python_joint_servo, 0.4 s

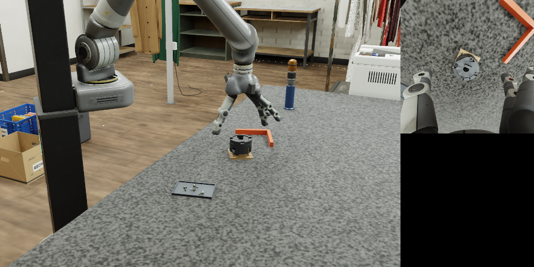R joints 58 29 23 111 -29 48 -39, 456 -317 870, 2 0 -100, 100 2 2, 152, tips 0 -93 176, 30 125 157, 0 91 178, -30 124 157. Torso joints 705. Base. Camera -204 -1452 1339, 38 85 -36, 91 -41 0
arm.servo_j([1.012, 0.513, 0.401, 1.941, -0.500, 0.846, -0.686])
arm.gripper.move(0.152)
arm.move_thumb(0.000, -0.093, 0.176)
arm.move_index(0.030, 0.125, 0.157)
arm.move_middle(0.000, 0.091, 0.178)
arm.move_ring(-0.030, 0.124, 0.157)
torso.move(0.705)
base.move(0.000, 0.000, 0.000)

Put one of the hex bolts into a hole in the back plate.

arm.servo_j([1.091, 0.503, 0.406, 1.955, -0.508, 0.856, -0.829])
arm.gripper.move(0.133)
arm.move_thumb(0.000, -0.078, 0.176)
arm.move_middle(0.000, 0.076, 0.178)
